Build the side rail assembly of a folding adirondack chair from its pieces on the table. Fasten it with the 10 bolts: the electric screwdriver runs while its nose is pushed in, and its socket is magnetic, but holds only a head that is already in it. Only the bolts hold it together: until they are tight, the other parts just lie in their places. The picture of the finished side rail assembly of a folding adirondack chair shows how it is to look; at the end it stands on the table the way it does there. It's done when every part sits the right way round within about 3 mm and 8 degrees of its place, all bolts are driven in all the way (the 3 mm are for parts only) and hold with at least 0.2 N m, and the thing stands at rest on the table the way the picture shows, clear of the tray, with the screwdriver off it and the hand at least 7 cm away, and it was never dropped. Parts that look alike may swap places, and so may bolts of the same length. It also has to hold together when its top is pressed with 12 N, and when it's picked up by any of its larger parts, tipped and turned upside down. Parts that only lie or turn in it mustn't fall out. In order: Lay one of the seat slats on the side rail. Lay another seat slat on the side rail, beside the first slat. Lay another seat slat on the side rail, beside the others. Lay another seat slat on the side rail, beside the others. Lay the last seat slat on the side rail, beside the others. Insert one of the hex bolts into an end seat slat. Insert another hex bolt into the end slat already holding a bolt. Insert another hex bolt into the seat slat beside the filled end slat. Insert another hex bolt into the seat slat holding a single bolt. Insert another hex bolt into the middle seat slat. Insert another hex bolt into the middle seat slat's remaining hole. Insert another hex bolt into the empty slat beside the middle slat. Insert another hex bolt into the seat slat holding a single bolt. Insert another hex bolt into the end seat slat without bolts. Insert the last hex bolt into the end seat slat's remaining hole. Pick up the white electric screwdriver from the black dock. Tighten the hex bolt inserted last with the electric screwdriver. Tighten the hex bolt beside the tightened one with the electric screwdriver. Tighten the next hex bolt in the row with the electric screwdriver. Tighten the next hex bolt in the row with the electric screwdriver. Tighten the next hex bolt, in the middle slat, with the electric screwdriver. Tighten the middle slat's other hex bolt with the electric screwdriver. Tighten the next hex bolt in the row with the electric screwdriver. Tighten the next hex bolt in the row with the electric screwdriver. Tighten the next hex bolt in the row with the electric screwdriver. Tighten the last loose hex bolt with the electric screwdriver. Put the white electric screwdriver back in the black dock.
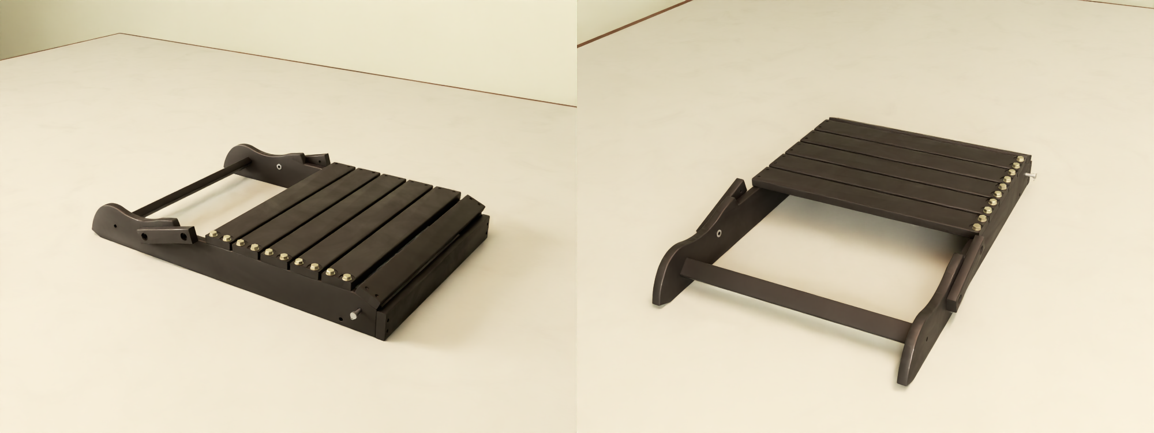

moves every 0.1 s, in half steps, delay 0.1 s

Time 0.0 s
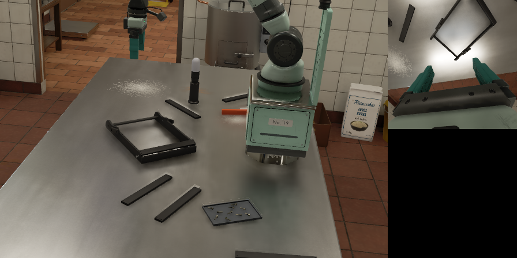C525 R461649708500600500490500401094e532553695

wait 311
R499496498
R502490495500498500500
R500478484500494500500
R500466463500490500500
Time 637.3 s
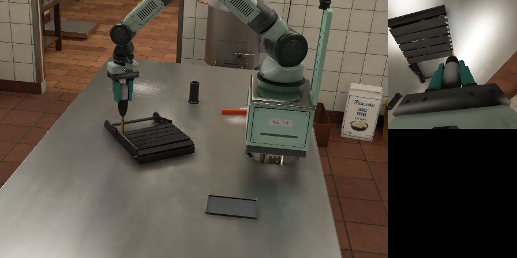C525 R453681676499600500413499450034e515570670

hold
R503508501
hold
hold
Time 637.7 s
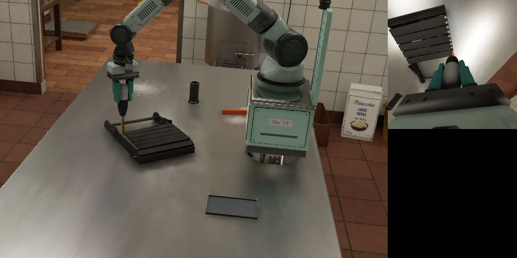C525 R453681676499600500413499450034e515570670

hold
R502508499
hold
hold
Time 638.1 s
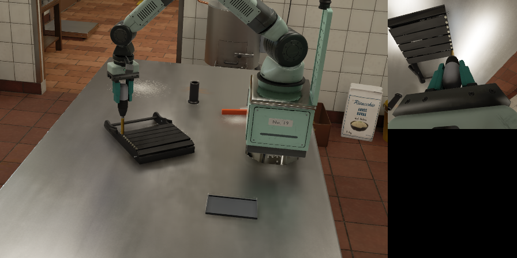C525 R453681676499600500413499450034e515570669

R503508501
hold
hold
R502508499
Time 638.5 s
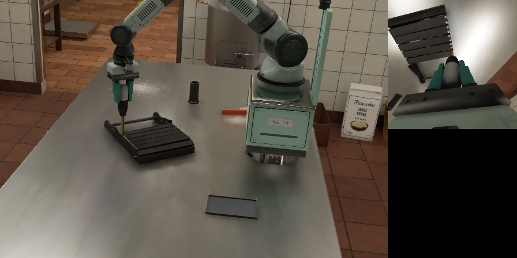C525 R453681676499600500413499450034e515570670

hold
hold
R503508501
hold
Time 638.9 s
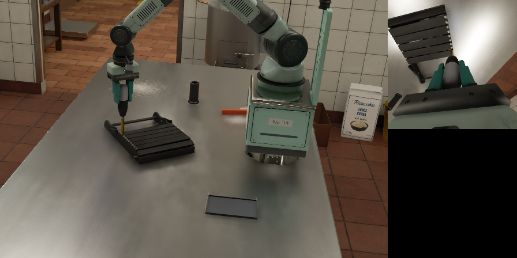C525 R453681676499600500413499450034e515570669

hold
R502508499
hold
R502510499
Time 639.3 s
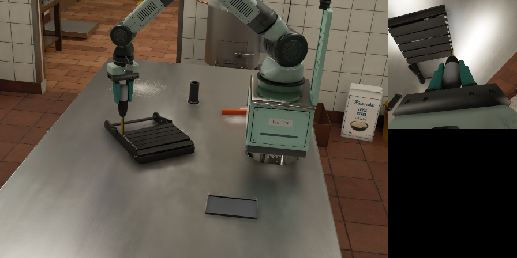C525 R453682676499600500413500450034e515571669

hold
R503508501
hold
hold
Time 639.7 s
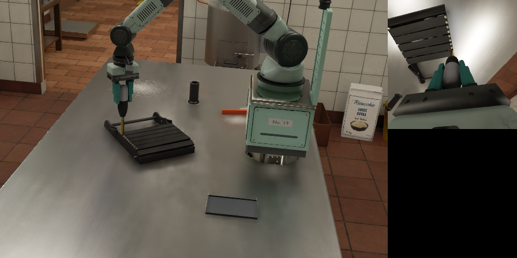C525 R453682676499600500413499450034e515571669

hold
hold
R502510499
hold
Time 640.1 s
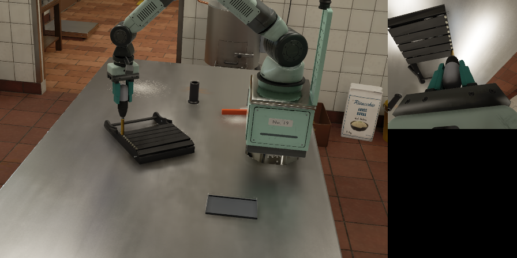C525 R453682676499600500413499450034e515571670

hold
hold
hold
hold
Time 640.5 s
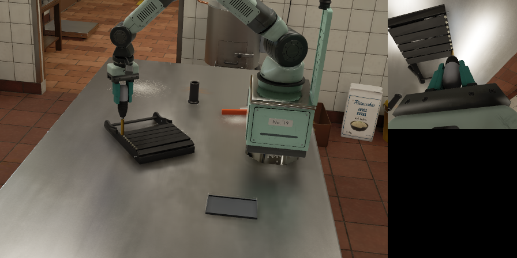C525 R453682676500600500413500450034e515571669

hold
hold
hold
R503508501
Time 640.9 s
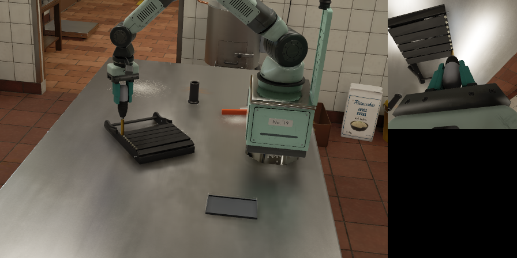C525 R453682676500600500413500450034e515571669

hold
hold
R502508499
hold
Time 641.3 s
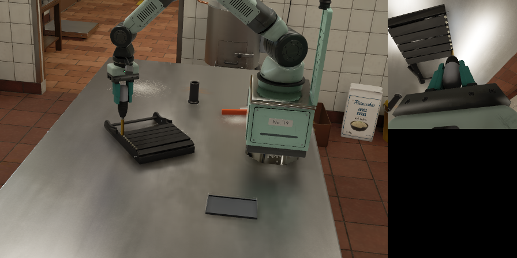C525 R453682676499600500413499450034e515571670

hold
R503510501
hold
hold
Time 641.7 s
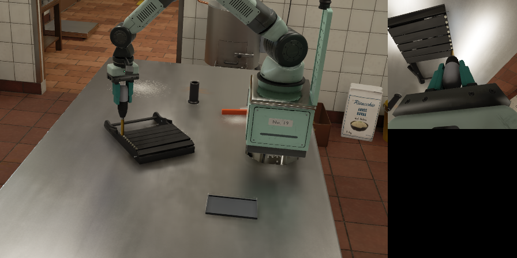C525 R453682676499600500413499450034e515571670

hold
hold
hold
hold
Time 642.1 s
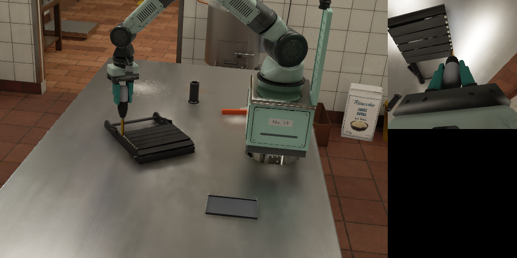C525 R453682676499600500413499450034e515571670

hold
hold
Re497502511
hold
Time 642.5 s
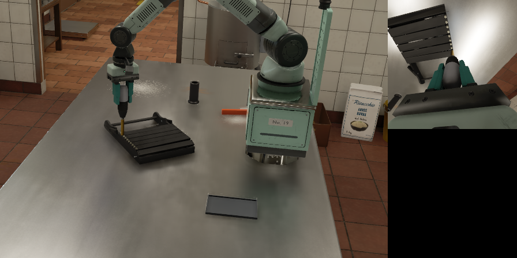C525 R453682676499600500413499450034e515571670

R502504499
R503502501500500500500
R509500504497500506500
R517500509492500514500
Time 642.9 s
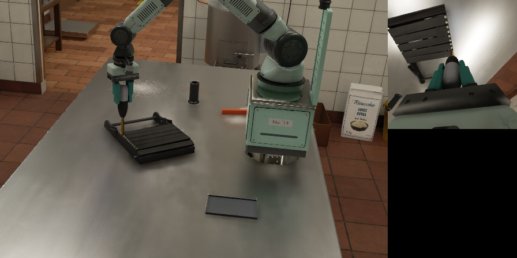C525 R453682676498600499413497450034e516569672

R527502515487500521500
R533506518483500526500
R534506520481500527500
R535508521483500526500
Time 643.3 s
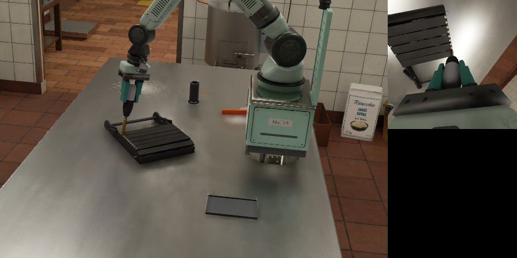C525 R459682680478597488416475452034e522561685

R531508519485500522500
R527504519488500519500
R514498513494500510500
R505492504498500504500
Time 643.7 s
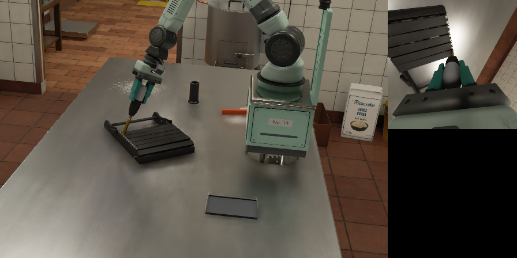C525 R464683683465591480421460455034e526560704

R492486498504500491500
R481480499510500481500
R469480494514500476500
R468486495516500472500
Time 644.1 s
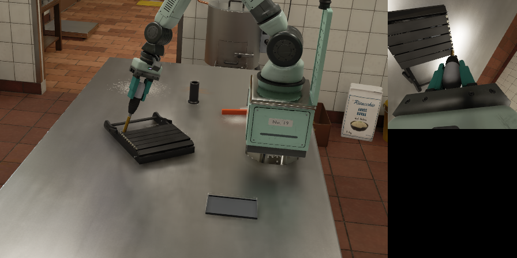C525 R462681683473595483418468453034e525559696

R467490494520500470500
R467490494520500470500
R471494493516500475500
R478494494511500482500
